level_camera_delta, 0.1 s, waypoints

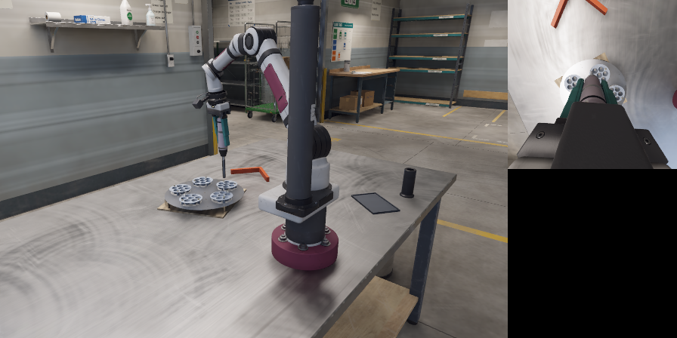R -109 319 1217, 10 99 8, 64 0 -77, 32. Camera 510, 0 33 94, 100 1 0

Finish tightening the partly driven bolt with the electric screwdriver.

R499499501500471501468
